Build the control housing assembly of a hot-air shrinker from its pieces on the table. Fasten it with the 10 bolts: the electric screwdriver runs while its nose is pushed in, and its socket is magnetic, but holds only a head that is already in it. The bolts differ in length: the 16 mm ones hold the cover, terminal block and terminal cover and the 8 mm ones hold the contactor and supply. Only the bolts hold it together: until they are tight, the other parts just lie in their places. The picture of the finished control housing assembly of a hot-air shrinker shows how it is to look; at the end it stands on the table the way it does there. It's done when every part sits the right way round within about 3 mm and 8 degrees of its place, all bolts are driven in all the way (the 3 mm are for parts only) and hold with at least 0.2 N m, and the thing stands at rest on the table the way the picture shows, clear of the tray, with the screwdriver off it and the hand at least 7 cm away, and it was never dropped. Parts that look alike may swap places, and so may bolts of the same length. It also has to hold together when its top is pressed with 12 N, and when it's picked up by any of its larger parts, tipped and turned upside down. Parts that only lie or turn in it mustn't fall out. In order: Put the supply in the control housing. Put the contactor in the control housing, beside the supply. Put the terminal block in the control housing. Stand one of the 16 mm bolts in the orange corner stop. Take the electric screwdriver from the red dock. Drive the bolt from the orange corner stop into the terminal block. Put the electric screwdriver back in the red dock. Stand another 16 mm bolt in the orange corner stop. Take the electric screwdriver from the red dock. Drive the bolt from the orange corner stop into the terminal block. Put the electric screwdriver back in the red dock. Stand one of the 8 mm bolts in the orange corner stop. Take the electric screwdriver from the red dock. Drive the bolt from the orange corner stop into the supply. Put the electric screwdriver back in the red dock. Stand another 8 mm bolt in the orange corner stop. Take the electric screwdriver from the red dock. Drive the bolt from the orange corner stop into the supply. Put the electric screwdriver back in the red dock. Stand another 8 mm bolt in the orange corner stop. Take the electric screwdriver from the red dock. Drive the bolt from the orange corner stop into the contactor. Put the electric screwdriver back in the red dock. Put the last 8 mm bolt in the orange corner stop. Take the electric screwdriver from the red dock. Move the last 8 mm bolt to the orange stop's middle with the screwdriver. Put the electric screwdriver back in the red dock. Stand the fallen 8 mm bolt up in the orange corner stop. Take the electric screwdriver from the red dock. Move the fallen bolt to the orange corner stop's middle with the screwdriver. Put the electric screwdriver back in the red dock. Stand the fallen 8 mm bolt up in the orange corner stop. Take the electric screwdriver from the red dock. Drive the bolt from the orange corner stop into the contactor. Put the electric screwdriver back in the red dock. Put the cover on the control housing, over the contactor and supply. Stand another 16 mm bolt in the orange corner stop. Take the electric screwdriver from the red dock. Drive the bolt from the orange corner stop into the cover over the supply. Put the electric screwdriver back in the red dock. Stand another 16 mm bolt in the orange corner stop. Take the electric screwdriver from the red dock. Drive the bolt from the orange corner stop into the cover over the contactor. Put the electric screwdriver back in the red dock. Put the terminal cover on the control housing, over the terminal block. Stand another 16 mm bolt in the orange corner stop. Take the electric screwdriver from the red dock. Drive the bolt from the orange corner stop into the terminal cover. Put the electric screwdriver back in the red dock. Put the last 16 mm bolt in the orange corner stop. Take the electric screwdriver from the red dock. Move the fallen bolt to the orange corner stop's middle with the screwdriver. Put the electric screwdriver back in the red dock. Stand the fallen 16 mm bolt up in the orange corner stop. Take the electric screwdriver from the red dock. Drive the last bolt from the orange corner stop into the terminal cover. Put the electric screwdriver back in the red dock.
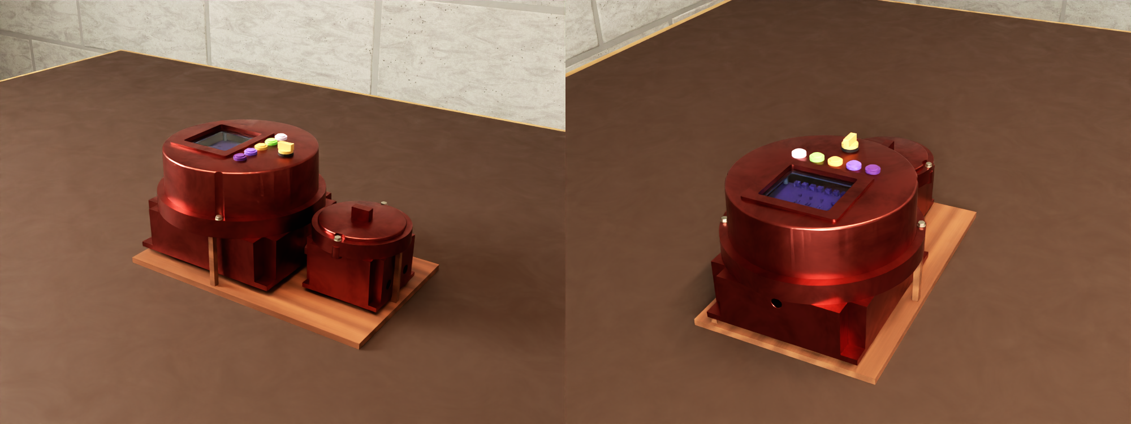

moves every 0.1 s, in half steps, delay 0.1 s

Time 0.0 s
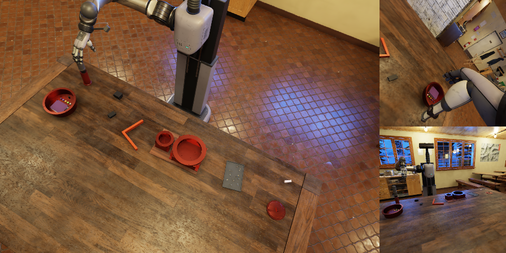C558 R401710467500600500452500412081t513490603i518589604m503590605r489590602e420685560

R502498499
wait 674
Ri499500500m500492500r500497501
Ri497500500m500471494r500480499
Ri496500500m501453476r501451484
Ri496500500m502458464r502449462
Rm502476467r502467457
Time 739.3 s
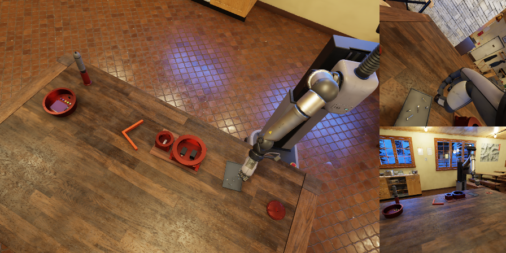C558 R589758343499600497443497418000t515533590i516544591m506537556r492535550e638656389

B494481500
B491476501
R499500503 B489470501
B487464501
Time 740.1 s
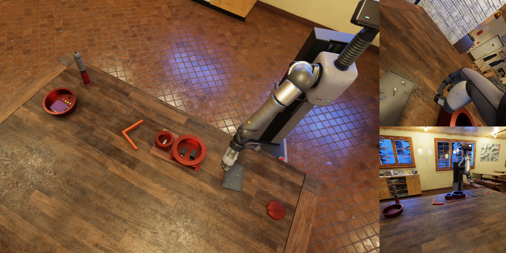C558 R567758355499600497443497418000t515533590i516544591m506537556r492535550e616656401

B479442501
B478439501
B477437501
B477435501
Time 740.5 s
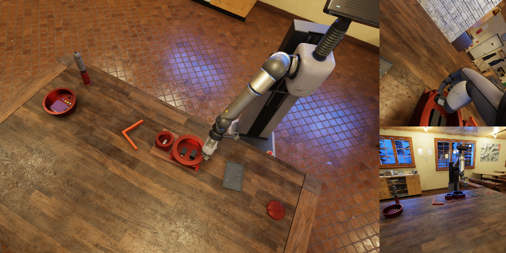C558 R544758368499600497444497418000t515533590i516544591m506537556r492535550e593656414

B476433501
B475432502
B475431502
Rt499502499 B476431501
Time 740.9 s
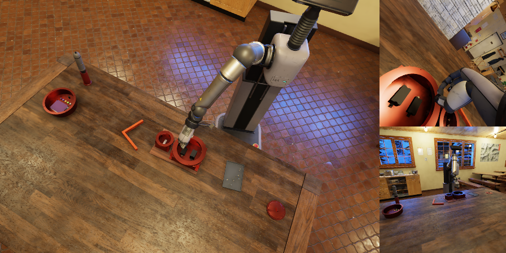C558 R517758382499600497444497417000t515533590i516544591m506537556r492535550e566656428

B476433501
B476434501
Rt500502499 B476436501
B478438501
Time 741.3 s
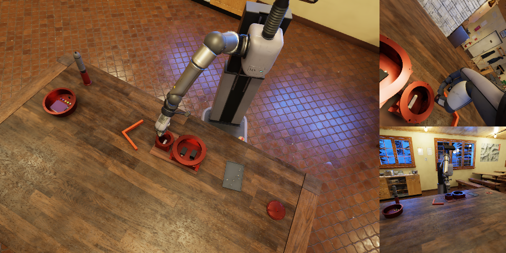C558 R490758396499600497444497417000t514533590i516544591m506537556r492535550e539656443

B479441502
B480444502
B481448501
B483453500
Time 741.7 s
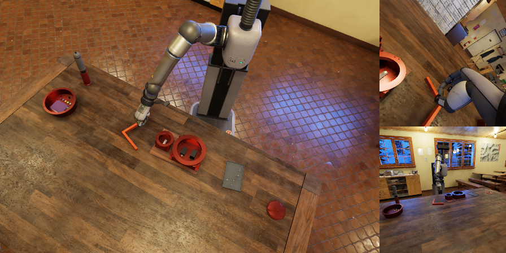C558 R466758409499600497445497417000t514533590i516544591m506537556r492535550e514656455

B485458501
B486463501
B488468501
B491474500
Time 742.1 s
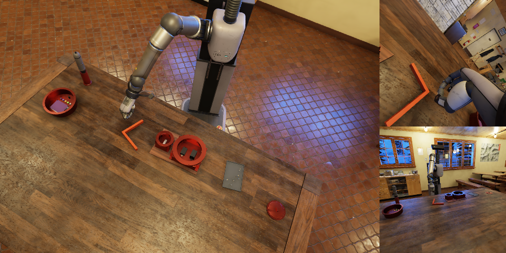C558 R448758418499600497445497417000t514533590i516544591m506537556r492535550e497656465

B493479500
B495485500
B497492501
hold
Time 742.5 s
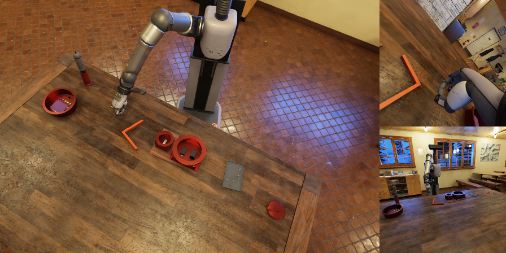C558 R439758423499600497445497417000t514533590i516544591m506537556r492535550e488656469

hold
hold
hold
hold
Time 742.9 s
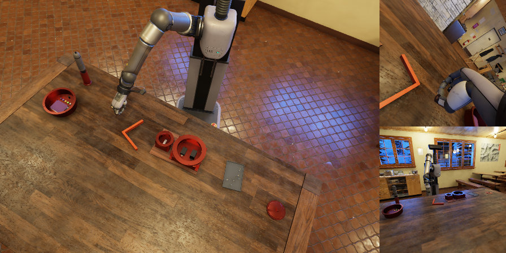C558 R439758423499600497445497417000t514533590i516544591m506537556r492535550e488656469

hold
hold
hold
hold
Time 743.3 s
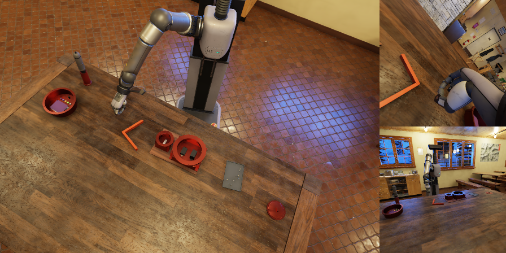C558 R439758423499600497445497417000t514533590i516544591m506537556r492535550e487656470

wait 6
R502500499500498500500
R504504495500494500500
R506512491500490500500
R509522485500482500500
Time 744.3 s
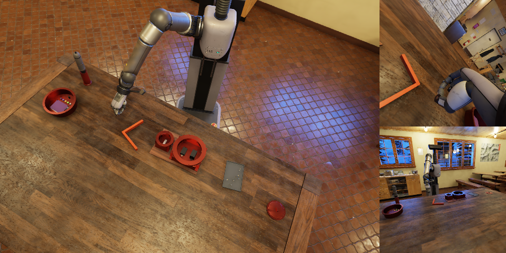C558 R439759422499600497446497416000t514533590i516544591m506537556r492535550e487656470

R511532477500476500500
R513540471500470500500
R514546470500464500500
R515548467498462501500
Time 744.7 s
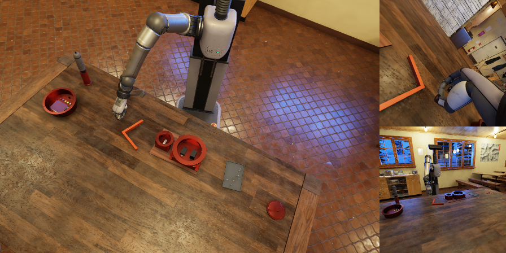C558 R441764418499600497458497409000t514533590i516544591m506537556r492535550e482661469

R515546467498462501500
R516544469498464501500
R515542474500470500500
R510540482500478500500
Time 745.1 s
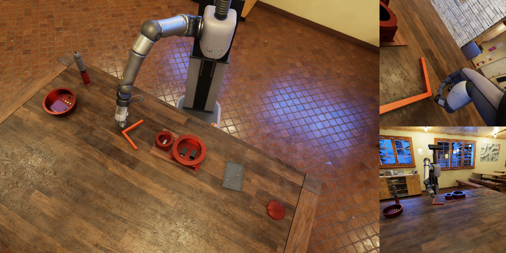C558 R443773412500600496480496402000t514533590i516544591m506537556r492535550e477670468

R507538489500486500500
R504536495
R504528500
R503516501
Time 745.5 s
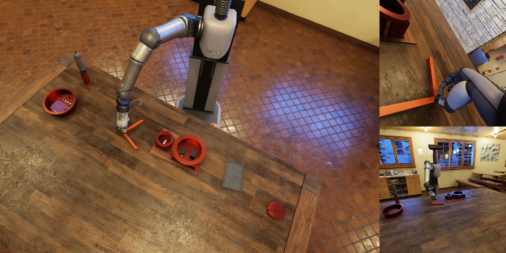C558 R444780410500600497491497400000t514533590i516544591m506537556r492535550e476678466

hold
hold
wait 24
R501500502
R498504504
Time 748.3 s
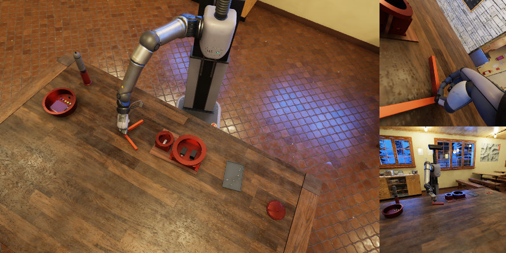C558 R444783410500600497491497400000t514533590i516544591m506537556r492535550e475680465

R496508505
R496508505
R498508504
R498508504
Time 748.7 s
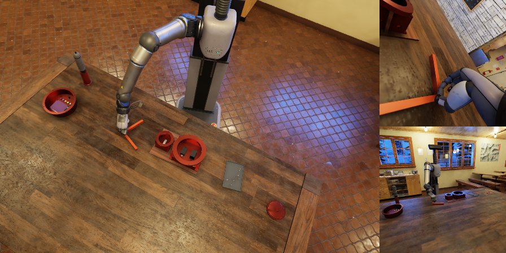C558 R443784410500600497491497400000t514533590i516544591m506537556r492535550e475682465

R499508503
R501510502
R501508502
R501506502
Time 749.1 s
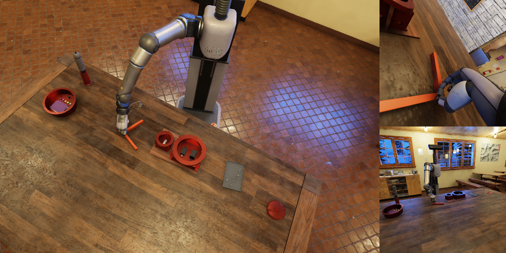C558 R443786410500600497491497400000t514533590i516544591m506537556r492535550e475683465

R500504500
R502504499
R503504501
R501498502
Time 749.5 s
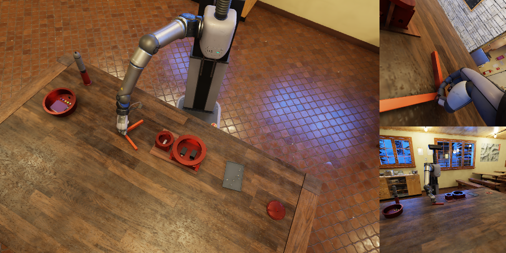C558 R443787410500600497491497400000t514533590i516544591m506537556r492535550e474684465

hold
hold
hold
hold
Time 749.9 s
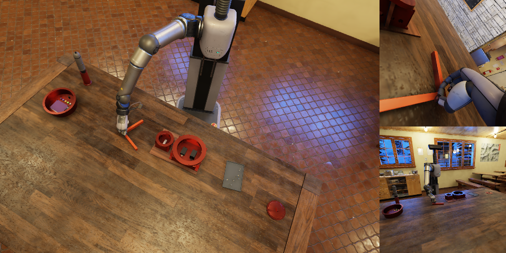C558 R443787410500600497491497400000t514533590i516544591m506537556r492535550e474684465

R503498501
hold
hold
hold
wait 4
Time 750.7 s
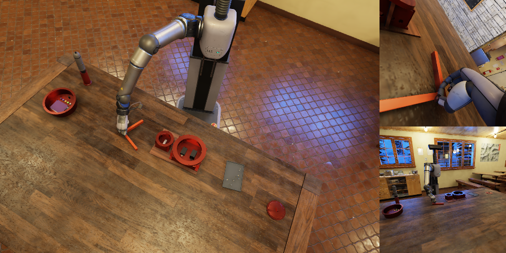C558 R443787410500600497491497400000t514533590i516544591m506537556r492535550e474684465

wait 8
Rt500501500
Ri500499499
Rt500499500i500501500
hold
Ri500501500
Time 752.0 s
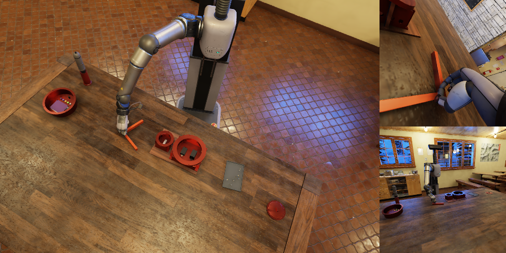C558 R443787410500600497491497400000t514533590i516545591m506537556r492535550e474684465

Rt500499500
hold
Rt500499500
hold
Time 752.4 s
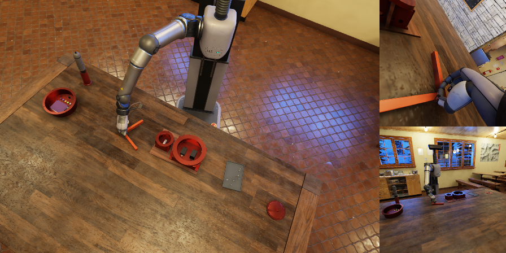C558 R443787410500600497491497400000t514532590i516546591m506537556r492535550e474684465

hold
hold
R503498501
hold
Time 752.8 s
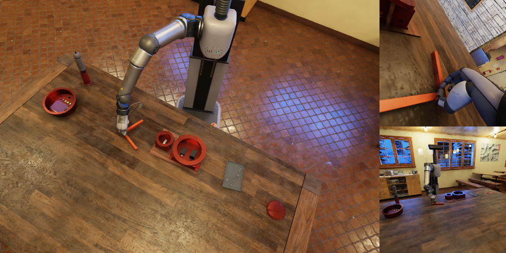C558 R443787410500600497491497400000t514532590i516546591m506537556r492535550e474684465

hold
R504498500
hold
R502498499
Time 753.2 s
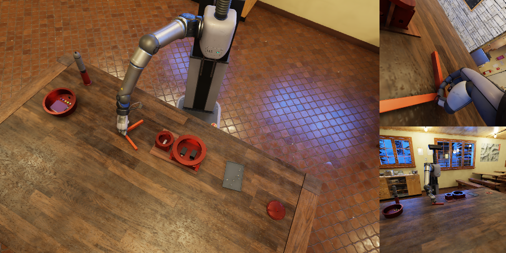C558 R443787410500600497491497400000t514532590i516546591m506537556r492535550e475684465

hold
R502498499
R503498501
Rt500501500
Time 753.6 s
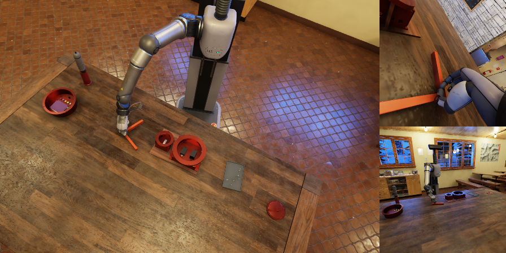C558 R443787410500600497491497400000t514532590i516546591m506537556r492535550e475684465

hold
Rt500504501i500497500m499500506r500499506
hold
Rt500504500
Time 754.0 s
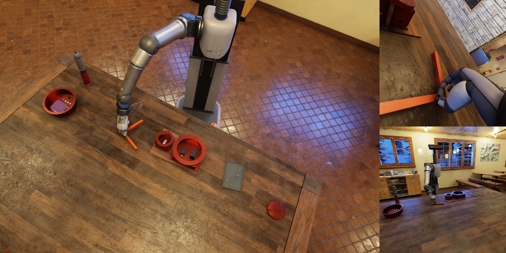C558 R443787410500600497491497400000t514533590i516545591m506537557r492534551e475684465

Rt500502499m500500501r500500501
Ri501497498m500500498r500500498
Rm500500497
Rm500500498r500500498
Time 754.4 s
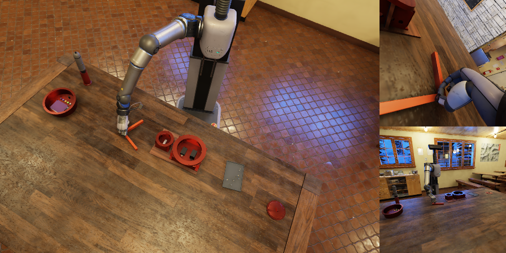C558 R443787410500600497491497400000t514535590i516544592m505537560r492534554e475684465

Rt500500499i500499499m500499500
Rt500498500i499502500m500500502r500500501
Rt500497500i499504500r500500502
Rm500500502
Rm500500502
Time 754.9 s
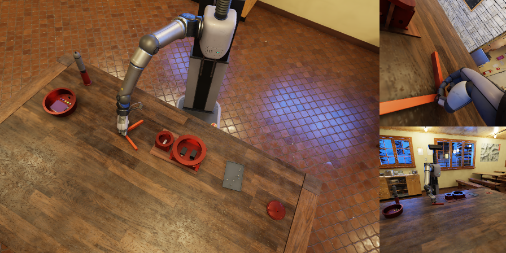C558 R443787410500600497491497400000t515533590i516545591m505536561r492534554e475684465

Rt500496501i499503501
Rt500496501
Rt500495501
Ri500502500
Rt500496500i500503500
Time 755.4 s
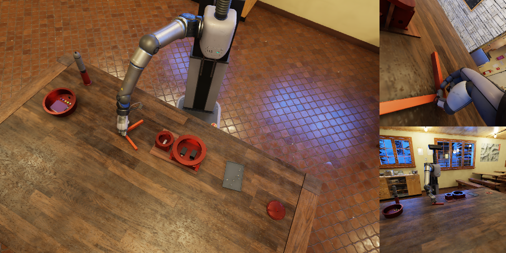C558 R443787410500600497491497400001t515529590i515549592m505536563r492534555e475684465

Rt500496500i499503500
R503498501
R503492501i500501500
R503484501i500499500
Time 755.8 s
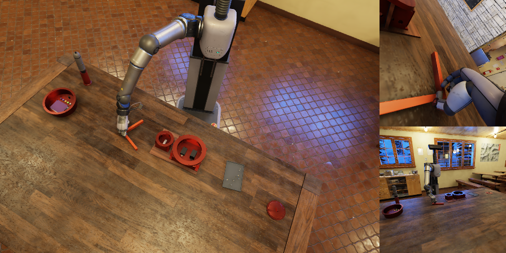C558 R443787410500600497491497400006t514526590i515552592m505537563r492534555e475684465

R501476502t500502499i500497499m500500498r500500499
R499472503t500503499m500500497r500500498
R496472505i500498499r500500497
R495474503t500502500m500500497
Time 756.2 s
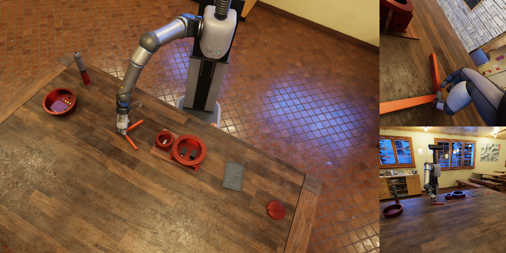C558 R443784410500600497491497400004t514526590i515550591m505537561r492534554e475681465

Rt500500501i500502501m500500502r500500502
Rt500500501m500500502
R501496502
Rm500500502
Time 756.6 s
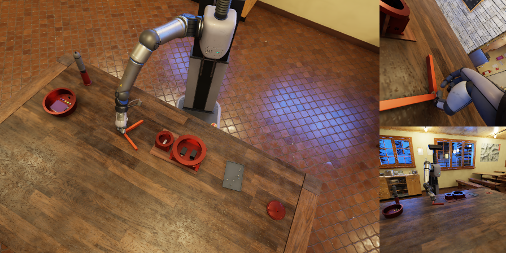C558 R442781410500600497491497400003t515527590i515551591m505536561r492534554e475679466

Rm500500501
hold
R503498501
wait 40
Rt500497504i499504505m500500504r500500501
Rt500488511i499516512m499504519r500498511
Rt500474514i500529513m498524537r499508532
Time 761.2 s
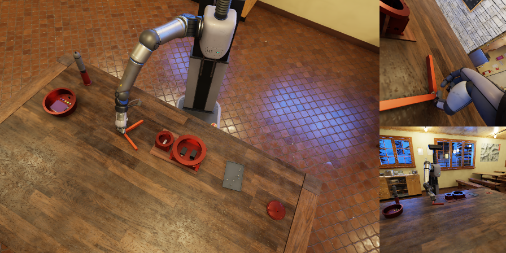C558 R442781410500600497491497400005t515527591i515552593m505536563r492534555e475679466

Rt498468509i502529507m498544537r497538545
Rt500477503i502519501m499544523r498553535
Rt499486498i503507499m500529507
Rt499494498i502503499m500512500
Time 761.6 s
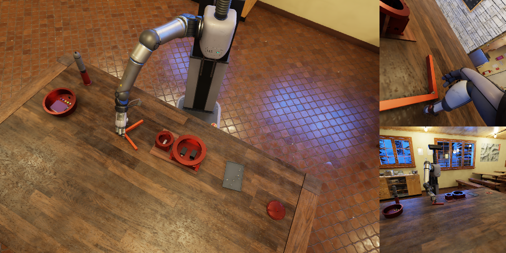C558 R442781410500600497491497400070t514496605i516584605m503573605r490563602e475679466

Rt499496499i501503499m500508500r500510498
Rt499499500m500506500r500507499
Rt500499500r500505499
hold
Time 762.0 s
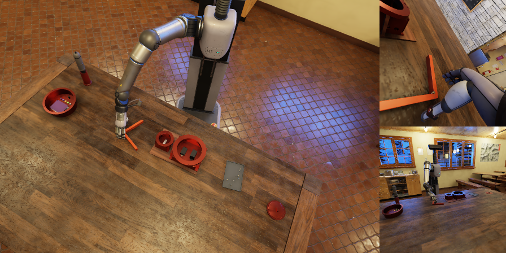C558 R442781410500600497491497400081t513490603i517589604m503588605r489588603e475679466

hold
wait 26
R499496506498500501500
R494494513494504499500
R488492526490510495500t500501500i500499500m500499500r500499500
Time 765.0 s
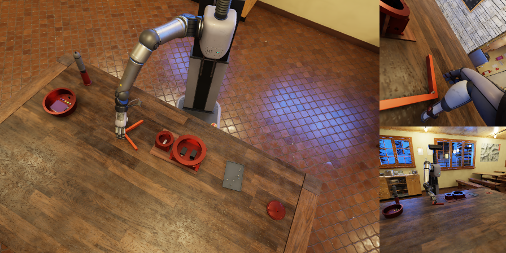C558 R442780411500600496491496401081t513489603i517589604m503590605r489590602e475679466

R482488539486518492500
R476486552481524488500t500502501i500499501m500498500r500499500
R469484564477528486500m500499500r500499500
R467482572474530485500i500499501m500498500r500499500
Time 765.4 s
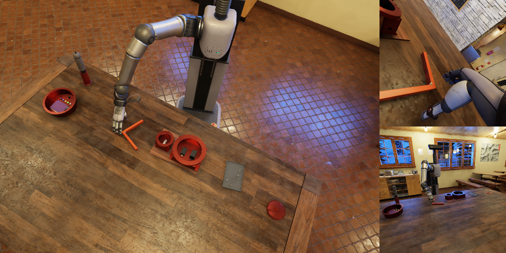C558 R439779418504599486479487403081t513491604i517588604m503588605r489589602e470676471

R465482580474532485500m500499500r500499500
R466480585474532485500t500501501i500498501m500498500r500498500
R466480585474532485500
R466482585473532484500t500505501r500498500
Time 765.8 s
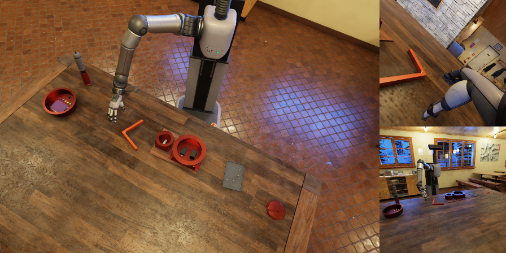C558 R432775431509595469459475412081t513492604i517586605m503587605r490587602e462673482

R466484585473532484500t500511502i500497501m500498500
R466484582473530484500t500517503i500493502m500496501r500499500
R466486578474530485500t500525502i500487503m500494501r500499500
R464486572474532485500t500518501i500490502r500498500
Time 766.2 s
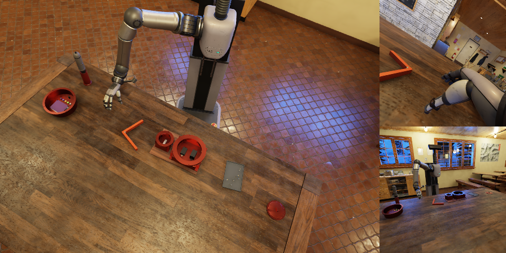C558 R426772446510587452440466427065t513505607i517581607m503584606r490585602e456673494

R462486568473532484500t500513499i500493501m500496500
R461484566473532484500t500503499i500498500r500498500
R461484566473532484500t500502498i500496499m500496499
R462484568474532485500t500498499i500499499
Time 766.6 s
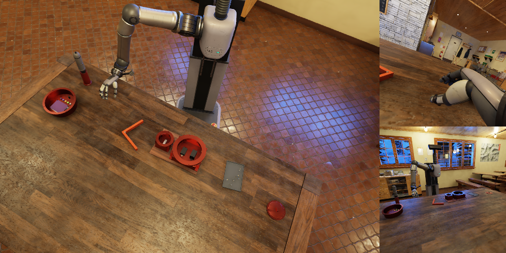C558 R419769458506577437424462447042t513520606i517572608m503579606r490583602e453675502

R462484568474532485500t500489500i500504499m500500499
R464484572474532485500t500485499i500505498m500499500r500494500
R465484576474532485500t500480499i500509498m500504500r500498500
R468484581473532484500
